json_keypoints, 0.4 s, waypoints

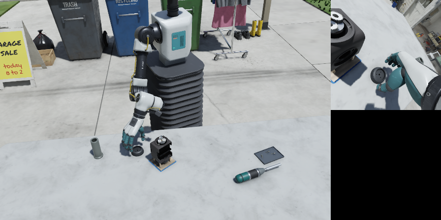R 480 -416 815, 0 0 -100, 50 -87 0, 76, tips 15 1 124, 21 93 126, 4 93 125, -12 93 122, -28 94 108. Base. Camera 1513 -625 1750, -77 28 -58, 38 92 -6
{"arm": {"points": [479.1, -415.8, 935.4, 455.7, -374.3, 815.2, 503.6, -457.6, 815.5], "thumb": [14.9, 1.5, 124.3], "index": [21.1, 92.5, 125.8], "middle": [4.3, 92.5, 125.1], "ring": [-12.1, 92.8, 122.0], "little": [-28.0, 93.7, 107.6]}, "base": [0.0, 0.0, 0.000]}

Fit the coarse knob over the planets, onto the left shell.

{"arm": {"points": [480.3, -417.1, 895.3, 455.6, -375.0, 775.6, 503.6, -458.4, 775.0], "thumb": [15.2, 1.2, 124.5], "index": [21.0, 92.7, 125.7], "middle": [4.3, 92.7, 125.1], "ring": [-12.1, 92.6, 122.0], "little": [-28.0, 93.9, 107.6]}, "base": [0.1, 0.0, 0.000]}
